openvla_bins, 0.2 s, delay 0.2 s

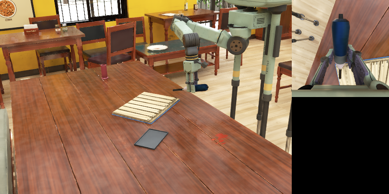R 247 -49 1576, 11 94 33, -65 32 -69, 37. Base. Camera 690, -5 -92 -39

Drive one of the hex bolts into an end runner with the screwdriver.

138 146 134 137 116 138 42 128 128 128
